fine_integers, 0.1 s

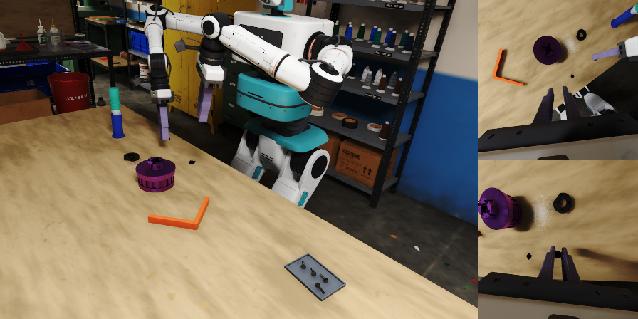R 411 -173 819, 10 28 -96, -29 -91 -29, 16. L 427 71 980, 0 -21 -98, -41 -89 19, 23. Base. Camera 1010 854 1337, -61 -64 -46, -74 67 6
41140,-17341,81902,-28139,4396,-765,1603,42722,7126,97963,28690,-6211,709,2302,0,0,0

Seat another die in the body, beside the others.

41717,-15436,83153,-26528,4206,-1093,770,42751,2480,99535,29848,-5925,378,2302,2,9,2
